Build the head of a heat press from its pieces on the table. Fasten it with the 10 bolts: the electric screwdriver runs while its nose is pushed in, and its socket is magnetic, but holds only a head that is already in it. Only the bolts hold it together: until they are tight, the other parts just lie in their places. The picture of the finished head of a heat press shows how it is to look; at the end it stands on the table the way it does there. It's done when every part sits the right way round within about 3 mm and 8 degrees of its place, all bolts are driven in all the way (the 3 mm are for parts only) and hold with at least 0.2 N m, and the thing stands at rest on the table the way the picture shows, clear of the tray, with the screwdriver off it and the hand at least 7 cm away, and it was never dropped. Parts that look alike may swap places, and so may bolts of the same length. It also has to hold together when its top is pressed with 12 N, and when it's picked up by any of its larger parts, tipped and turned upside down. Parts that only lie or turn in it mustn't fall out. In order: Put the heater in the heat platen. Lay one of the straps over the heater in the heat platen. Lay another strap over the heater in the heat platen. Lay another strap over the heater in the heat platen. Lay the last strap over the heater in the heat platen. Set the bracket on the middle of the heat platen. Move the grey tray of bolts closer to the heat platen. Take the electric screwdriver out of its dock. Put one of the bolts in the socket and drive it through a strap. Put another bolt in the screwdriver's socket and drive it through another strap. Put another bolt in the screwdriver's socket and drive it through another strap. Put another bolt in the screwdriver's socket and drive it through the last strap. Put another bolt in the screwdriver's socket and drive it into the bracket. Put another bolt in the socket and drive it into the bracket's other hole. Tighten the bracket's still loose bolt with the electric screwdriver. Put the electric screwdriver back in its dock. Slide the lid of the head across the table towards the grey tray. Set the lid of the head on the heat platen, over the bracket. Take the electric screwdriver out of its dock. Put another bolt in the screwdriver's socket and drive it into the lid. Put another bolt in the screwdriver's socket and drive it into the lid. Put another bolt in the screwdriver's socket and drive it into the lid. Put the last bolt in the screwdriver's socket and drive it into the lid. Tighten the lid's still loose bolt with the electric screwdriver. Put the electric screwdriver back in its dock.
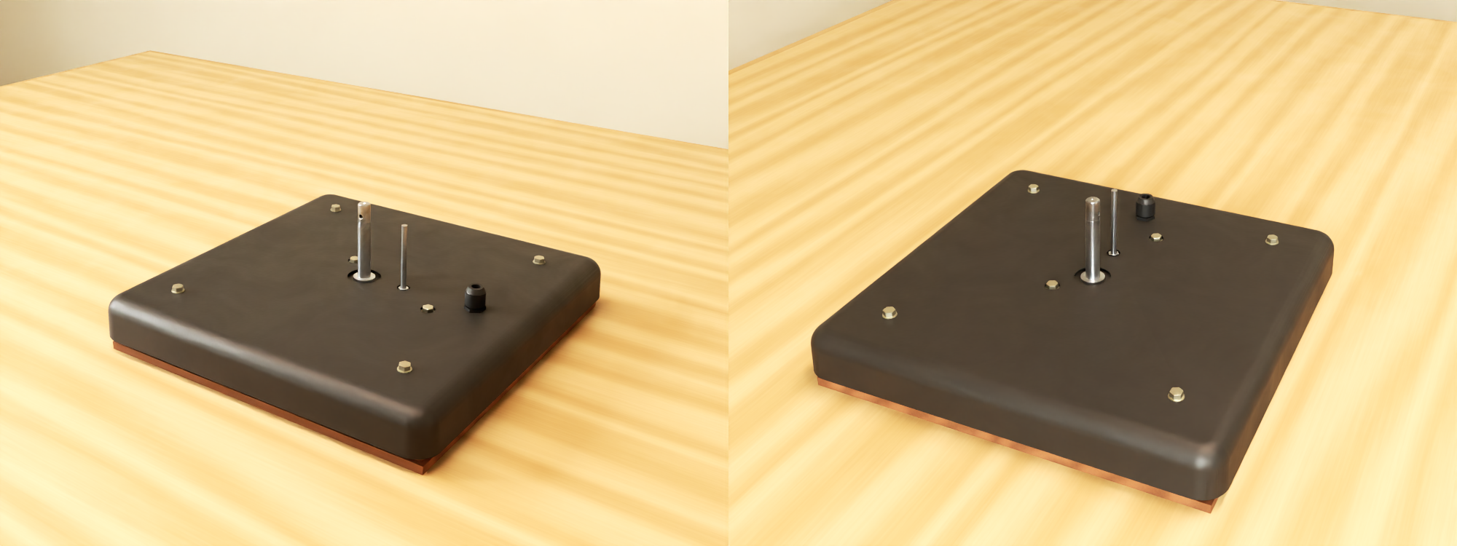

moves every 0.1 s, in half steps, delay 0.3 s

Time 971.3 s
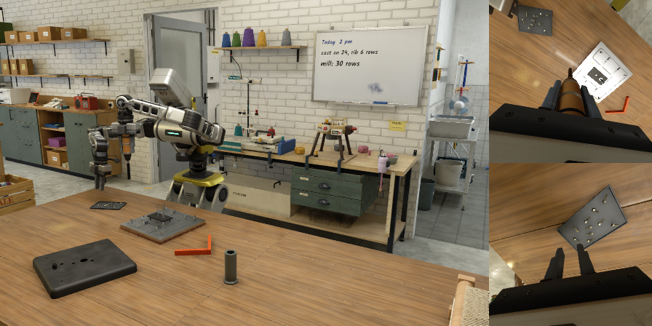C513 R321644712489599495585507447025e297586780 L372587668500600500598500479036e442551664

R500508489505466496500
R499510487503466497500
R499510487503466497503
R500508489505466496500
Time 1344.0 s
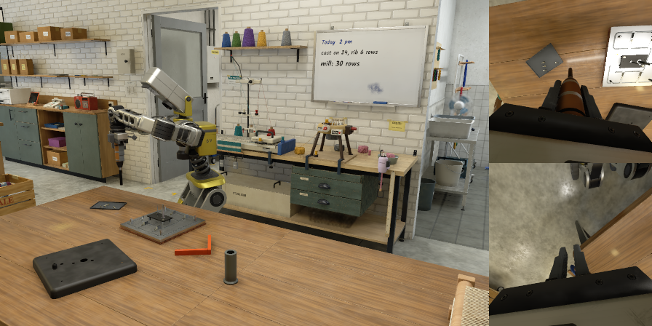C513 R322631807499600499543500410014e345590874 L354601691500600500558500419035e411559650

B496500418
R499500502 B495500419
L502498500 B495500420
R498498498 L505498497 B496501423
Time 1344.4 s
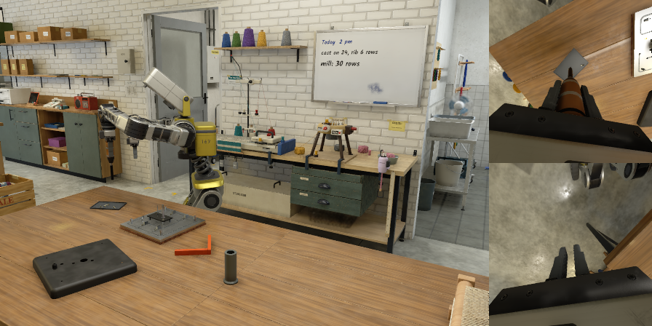C513 R337631834499600500518500402014e376589893 L337601714500600500534500406035e382559659

R497500494 L503498494500498500500 B496501425
R494500494500498500500 L502498492 B496500428
R494500494 L504498492500498500500 B496500432
R492500495500496500500 L503498490500496500500 B496500436
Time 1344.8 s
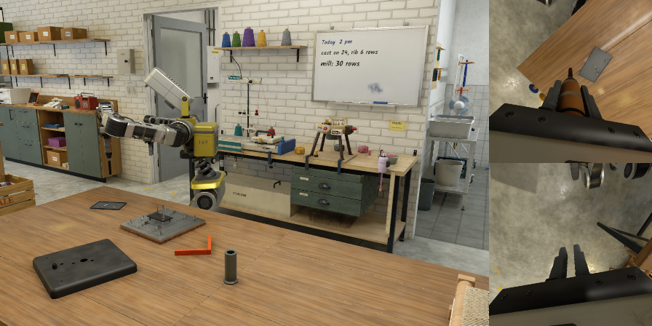C513 R356631855499600500493500400014e409589902 L327601738500600500510500401035e357559674

R489500493 L502498486 B497500440
R489500492500496500500 L502496486500496500500 B497500445
R486500493500496500500 L501498485500496500500 B497500450
R485498491500496500500 L501498481500496500500 B497500456
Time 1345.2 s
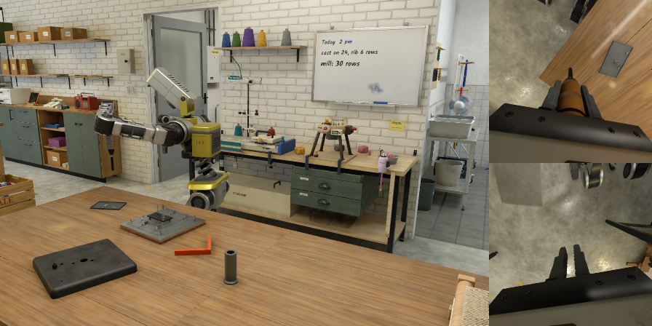C513 R373631866499600500476499403014e436590904 L324601757500600500493500400035e340559690

R483500491500496500500 L501498481500496500500 B498500462
R482500491502494499500 L499498479500494500500 B499500468
R482500492500494500500 L499498479500494500500 B499500474
R479500491500494500500 L500498478500494500500 B499500481
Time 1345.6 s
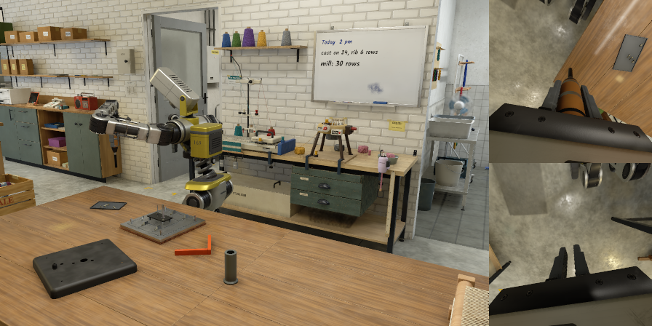C513 R388631874499600500462499408014e453592901 L324601773500600500478500402035e331560702

R479500491500494500500 L502498478500494500500 B499500488
R479500492500494500500 L499498478500494500500 B499500494
R481500491500496500500 L499498478500496500500 B497500500
R483500490500496500500 L499496478500496500500 B491500505
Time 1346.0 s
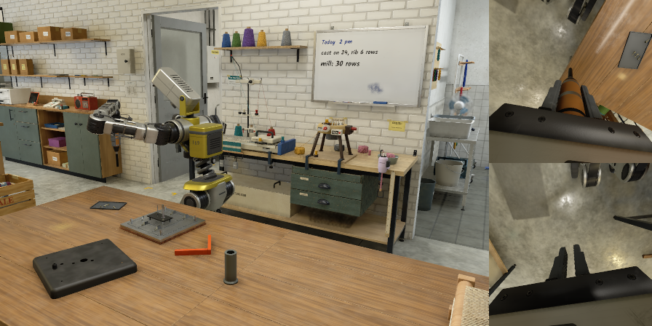C513 R393631875499600500458500409014e459594899 L324601777500600500474500403035e327561706

R483500490500494500500 L502496479500494500500 B483500510
R485498491500494500500 L503496481 B475500514
R488498492500496500500 L501498482501496502500 B468500518
R489500494 L502498484501496502500 B460499522
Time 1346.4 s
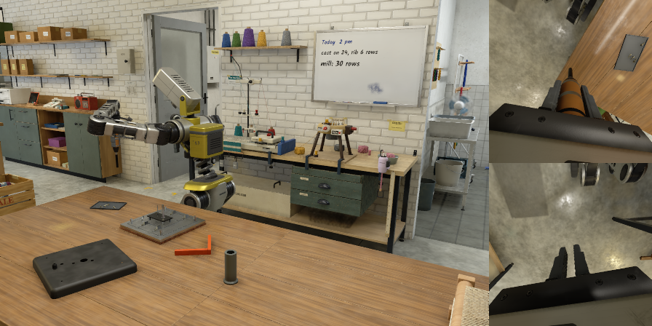C513 R391631873499600500461500408014e455596898 L325601773500600500477500403035e330562701

R489500494501496502500 L502496484500496500500 B454499526
R491498493501496502500 L503496486500496500500 B448499529
R489498491500496500500 L502498487 B444498532
R491500492 L503498489500498500500 B439498534
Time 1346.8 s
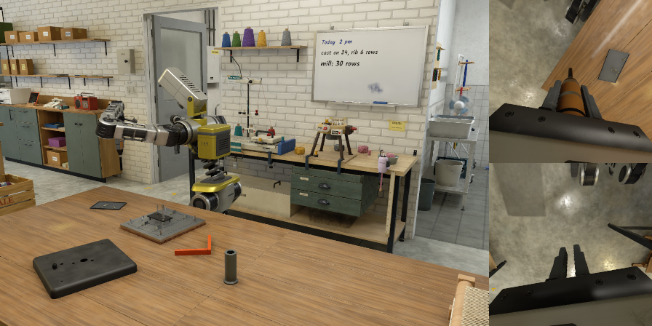C513 R393631861500600499470499405014e456597891 L338601755500600500487500401035e347563685

R494500495500498500500 L504496491 B436498536
R494500493 L504496491500498500500 B433498538
R495500495500498500500 L503498493500498500500 B432497539
R497500496 L501498496500498500500 B431497539
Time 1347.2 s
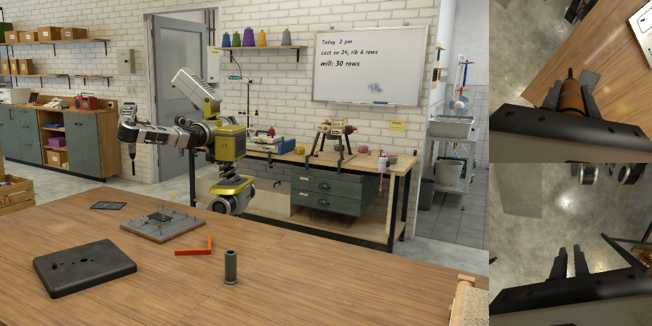C513 R404631842500600500482500402014e463597879 L362601730500600500499500400035e379564662

B431497539
B432498539
L500498500 B434498537
R502500502 L498498502 B438498535
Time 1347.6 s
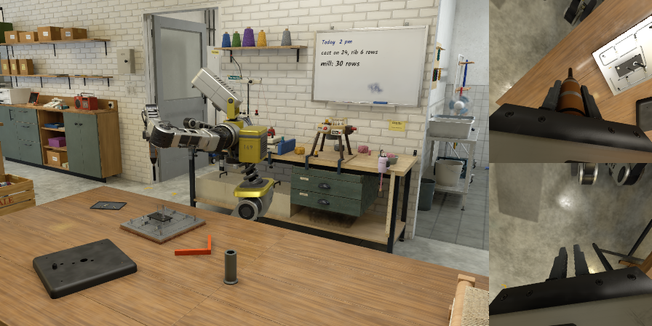C513 R419631824500600500493500400014e475598866 L391601708500600500510500401035e421564640

R502500506 L498498506 B442498533
R502500508500502500500 L496498508500502500500 B446498531
R504500508 L496498508 B451499528
R506500508500502500500 L496498510500502500500 B457499524
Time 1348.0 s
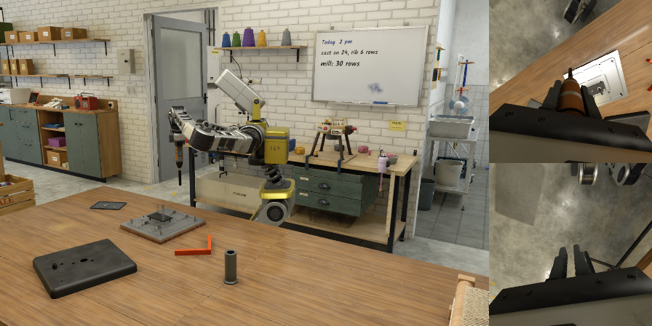C513 R442631805500600500507500400014e489598856 L429600686500600501524501403035e462564625

R506502508500504500500 L493500512498504500500 B464500520
R507502513 L493498514 B471500516
R507500513500502500500 L491498513500504500500 B479500512
R507500513500504500500 L491498513 B487500508
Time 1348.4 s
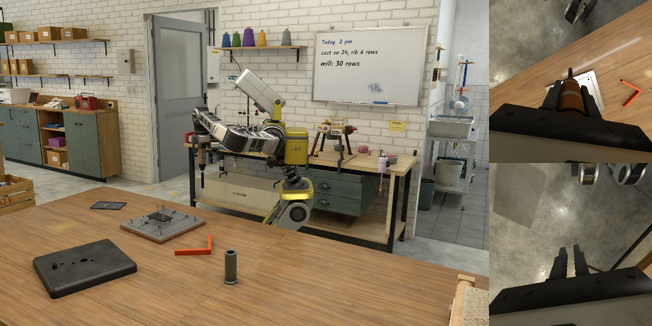C513 R459631796500600500514500401014e503597850 L455600677500600501531501405035e493564618

R507502513500504500500 L491500513500504500500 B495500504
R505502511 L493500511 B504500507
R498500500 L500498500500500500500 B515500518
R486500484500496500500 L508498483500494498500 B526500533
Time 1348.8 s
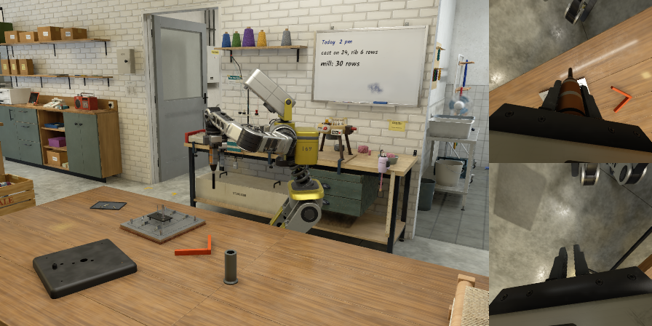C513 R469631795499600500515500401014e511597849 L466600675500600500532500405035e504563617

R478500471500492500500 L516500470502490498500 B535501546
R479500466500490498500 L524500467500490500500 B543503556
R483500466500490500500 L526498471500490500500 B550503564
R487502472500490500500 L520498478500492500500 B554503570
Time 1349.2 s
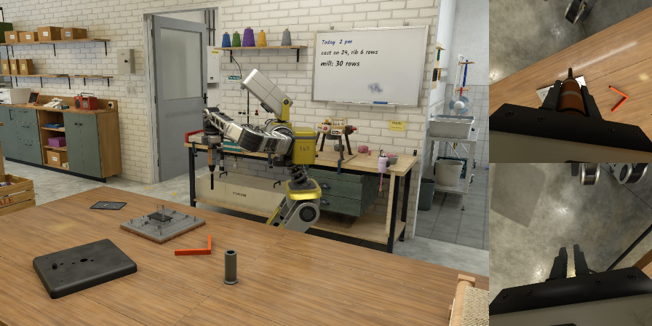C513 R459631790499600500521500402014e498597846 L464600670500600500538500407035e505563614

R491502481500492500500 L515498486500494500500 B555504572
R497498486 L512498492500496500500 B554504571
R501498494 B551503567
R502500505500502500500 L496498503 B546503561
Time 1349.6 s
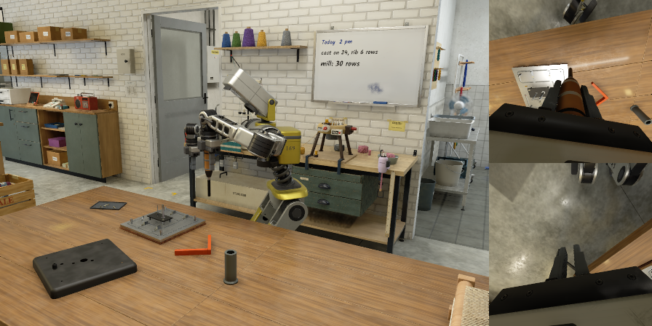C513 R430631765500600500543500410014e451598825 L462601649500600500558500419035e516565602

R503500515500504500500 L488496509500504500500e487488502 B539502551
R505498522499506502500 L480498509500508500500 B531501540
R504498532499508502500 L473496515498510499500 B521501527
R503500540500510500500 L467496518498510499500 B510500513
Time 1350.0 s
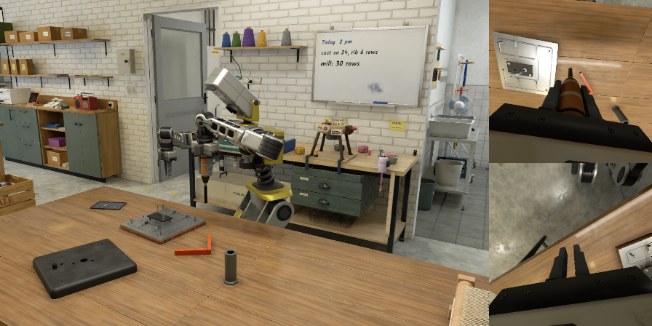C513 R400631729500600500565500424014e411598797 L460601626500600500577500436035e522566594

R503500542500512500500 L465496519499510502500
R502498540500510500500 L468496518500510503500
R503500525500506500500 L479498511
R503500510 L490500503500502500500
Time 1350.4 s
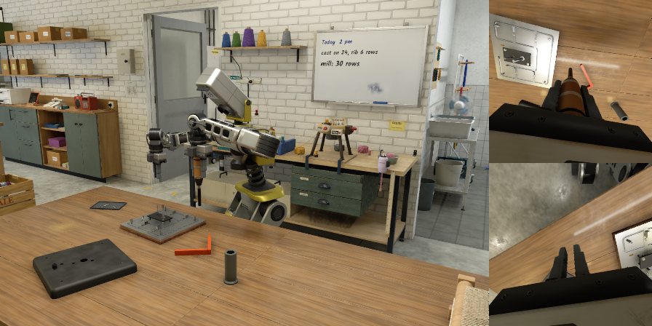C513 R391631721500600500567500426014e398597790 L454601619501600500578500438035e518563591

R499500504500502500500 L496498502
hold
hold
hold
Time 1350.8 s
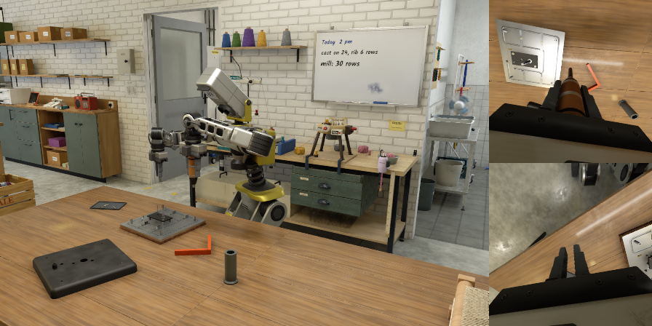C513 R392631728500600500563500422014e401596796 L449601622500600500575500434035e513562592

hold
hold
hold
hold
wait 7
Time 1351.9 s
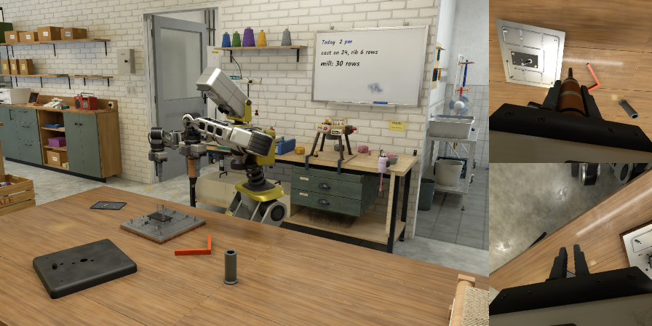C513 R392631728500600500562500422014e401596797 L449601623500600500575500434035e512562592

hold
E507498
E529491
E557482
E577476
E576477
E553484
hold
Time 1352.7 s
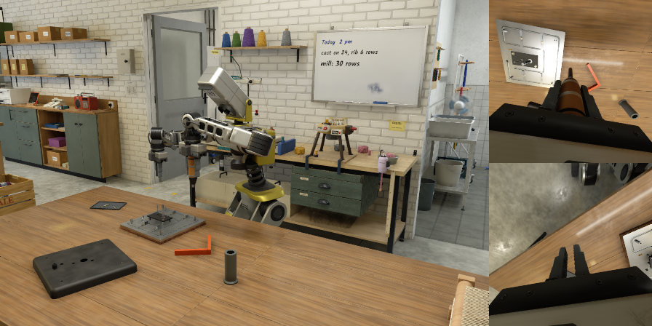C513 R392631728500600500562500422014e401596797 L449601623500600500575500434035e512562592

hold
hold
hold
hold
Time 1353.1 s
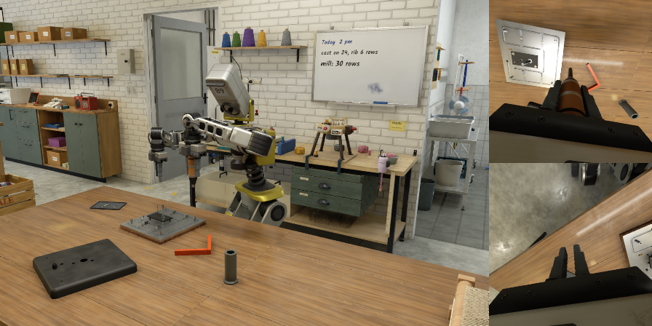C513 R392631728500600500562500422014e401596797 L449601623500600500575500434035e512562592

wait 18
L501498497
L509498483
L516498465
L525498444
L533498427
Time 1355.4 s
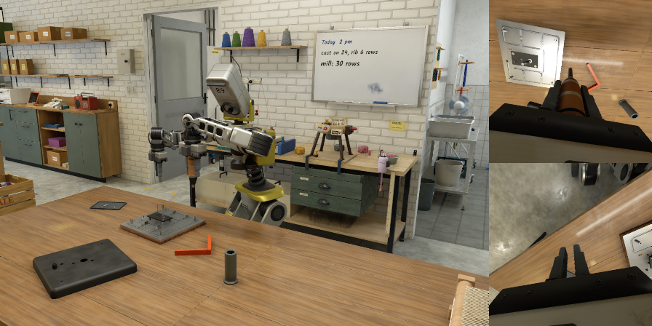C513 R392631728500600500562500422014e401596797 L449601622500600500575500434035e512562592

L540498418
L541498413
L538496410
L535494410
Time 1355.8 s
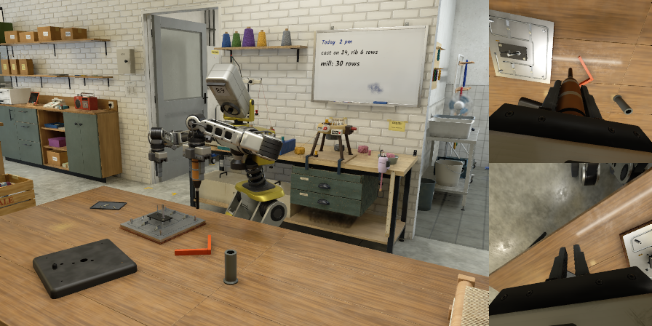C513 R392631728500600500562500422014e401596797 L455601608500600500575501434035e521565591

L537496413
L540498414
L540496411
L539496409497502499500
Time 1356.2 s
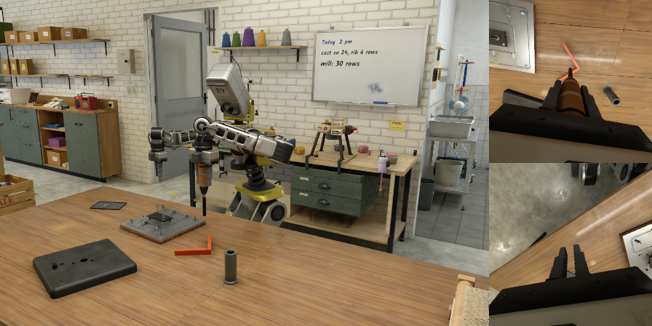C513 R392631728500600500562500422014e401596797 L464600588500600501575501434035e531569592

L536494411e505494501
L535492414
L538494415
L540500414
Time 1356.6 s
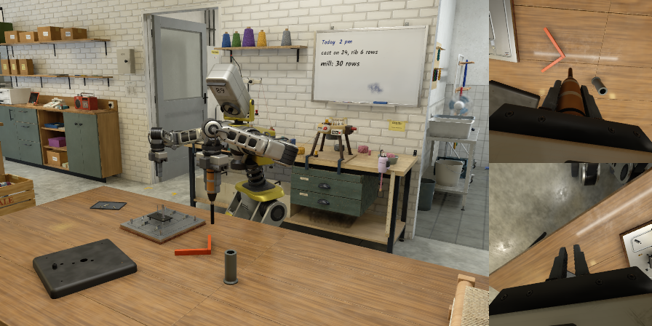C513 R392631728500600500562500422014e401596797 L473600568500600500575500433035e535571593

L537498413
L536498416
L532504421
L525512432
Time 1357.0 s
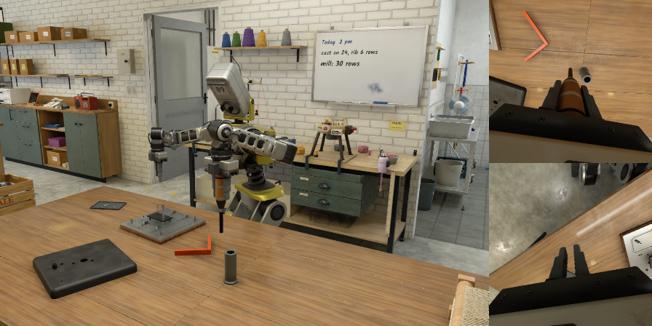C513 R392631728500600500562500422014e401595797 L482600549500600500575500433035e534570593

L513522462
L501526490
L497516499
hold
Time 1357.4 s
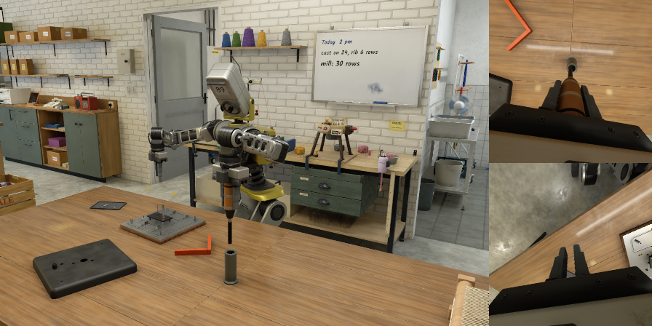C513 R392631728500600500562500422014e401595797 L489602533500600500575500433035e527568591

L498496501
hold
hold
hold
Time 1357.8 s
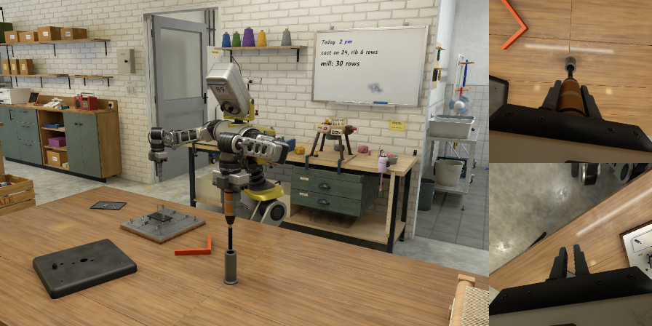C513 R392631728500600500562500422014e401595797 L488605533500600499575500433035e527569591

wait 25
L500508500
L500524500
L502536499
L503544498
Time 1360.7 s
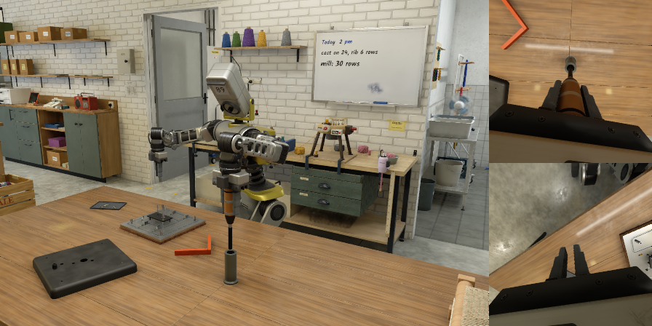C513 R392631728500600500562500422014e401595797 L488605533500600499575500433035e527569591

L502548499
L500548500
L500548500
L501550502
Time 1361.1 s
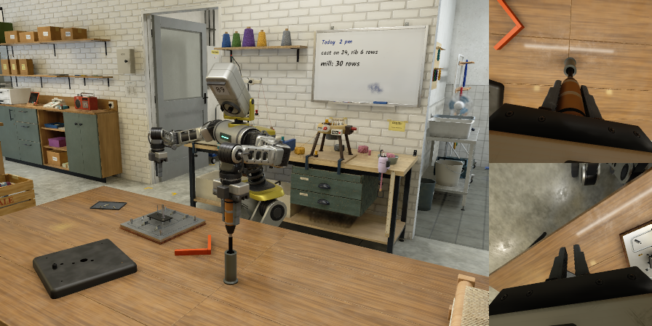C513 R392631728500600500562500422014e401595797 L489615533500600499575500433035e529572591

L501542502
L500532500
L500522500
L500516500500502500519
